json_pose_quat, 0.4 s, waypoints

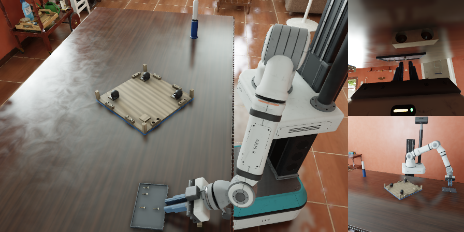R 555 426 37, 83 -23 -50, 27 96 0, 13. Base. Camera 612 829 776, -13 -72 -68, -99 17 0
{"arm": {"position": [0.555, 0.426, 0.037], "rotation": [0.494, 0.118, 0.859, -0.067], "gripper": 0.013}, "base": [0.000, 0.000, 0.000]}

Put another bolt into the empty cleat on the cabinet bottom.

{"arm": {"position": [0.564, 0.423, 0.034]}}
